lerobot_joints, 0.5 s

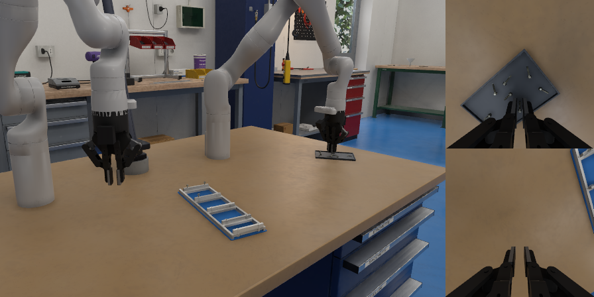R joints 7 16 -15 128 7 37 -67, 339 -230 130, 0 0 -100, 64 77 0, 14. L joints -30 44 34 107 -37 41 0, 336 683 36, 0 0 -100, -100 9 0, 8. Camera 1093 -584 408, -71 65 -26, 67 74 1
{"right_j1.pos": 7.1, "right_j2.pos": 16.0, "right_j3.pos": -15.0, "right_j4.pos": 128.1, "right_j5.pos": 7.0, "right_j6.pos": 36.5, "right_j7.pos": -67.1, "right_grip.pos": 17, "left_j1.pos": -30.0, "left_j2.pos": 44.1, "left_j3.pos": 33.9, "left_j4.pos": 106.7, "left_j5.pos": -36.8, "left_j6.pos": 40.7, "left_j7.pos": 0.3, "left_grip.pos": 9}

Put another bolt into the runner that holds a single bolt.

{"right_j1.pos": 7.1, "right_j2.pos": 16.0, "right_j3.pos": -15.0, "right_j4.pos": 128.1, "right_j5.pos": 7.0, "right_j6.pos": 36.6, "right_j7.pos": -67.1, "right_grip.pos": 17, "left_j1.pos": -30.4, "left_j2.pos": 44.9, "left_j3.pos": 33.1, "left_j4.pos": 106.9, "left_j5.pos": -37.6, "left_j6.pos": 39.5, "left_j7.pos": 0.8, "left_grip.pos": 11}
